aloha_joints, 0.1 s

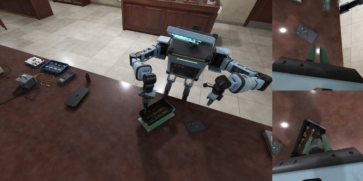R joints 122 29 -83 74 -97 90 -141, 651 -187 219, 21 2 -98, 10 -99 0, 29. L joints 127 52 -86 114 -81 97 -58, 461 242 221, 0 0 -100, -86 50 0, 16. Torso joints 382. Base. Camera 1265 -17 1009, -65 -26 -72, -39 92 1
[2.216, 0.911, -1.506, 1.984, -1.414, 1.695, -1.011, 0.14, 2.131, 0.502, -1.447, 1.291, -1.700, 1.567, -2.465, 0.26, 0.382, 0.000, 0.000, 0.000]

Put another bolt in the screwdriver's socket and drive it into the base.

[2.215, 0.909, -1.507, 1.980, -1.415, 1.695, -1.013, 0.14, 2.092, 0.498, -1.397, 1.289, -1.737, 1.589, -2.471, 0.17, 0.382, 0.000, 0.000, 0.000]
